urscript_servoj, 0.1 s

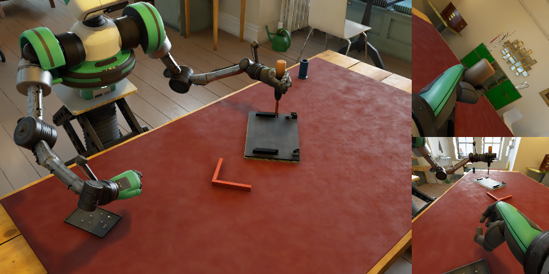R joints 65 31 -39 48 107 -106 -54, 516 -197 856, -57 28 -77, 21 96 20, 3, tips 18 34 106, 18 60 108, 6 43 74, -10 41 66, -21 39 60. L joints 12 24 28 105 72 -35 48, 589 417 1010, 74 -67 4, -67 -74 -2, 0, tips 14 -44 122, 23 -45 124, 5 -46 123, -9 -35 68, -22 -35 66. Torso joints 205. Base. Camera 1409 -653 1720, -62 54 -58, 66 75 0
servoj([1.1426, 0.5331, -0.6857, 0.8428, 1.8684, -1.8573, -0.9509]) # right
rq_move(247) # right
set_thumb([0.018, 0.034, 0.106]) # right
set_index([0.018, 0.060, 0.108]) # right
set_middle([0.006, 0.043, 0.074]) # right
set_ring([-0.010, 0.041, 0.066]) # right
set_little([-0.021, 0.039, 0.060]) # right
servoj([0.2056, 0.4257, 0.4938, 1.8360, 1.2613, -0.6064, 0.8351]) # left
rq_move(255) # left
set_thumb([0.014, -0.044, 0.122]) # left
set_index([0.023, -0.045, 0.124]) # left
set_middle([0.005, -0.046, 0.123]) # left
set_ring([-0.009, -0.035, 0.068]) # left
set_little([-0.022, -0.035, 0.066]) # left
set_torso([0.205])
set_base([0.000, 0.000, 0.0000])

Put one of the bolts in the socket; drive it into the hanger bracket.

servoj([1.1080, 0.6094, -0.6927, 0.9323, 1.8124, -1.8662, -1.0835]) # right
set_thumb([0.018, 0.034, 0.107]) # right
servoj([0.2266, 0.4299, 0.5428, 1.7723, 1.1646, -0.5579, 0.8762]) # left
set_thumb([0.018, -0.064, 0.113]) # left
set_index([0.016, -0.027, 0.114]) # left
set_middle([0.005, -0.035, 0.116]) # left
set_ring([-0.009, -0.038, 0.062]) # left
set_little([-0.021, -0.039, 0.059]) # left
set_base([0.000, 0.000, 0.0001])
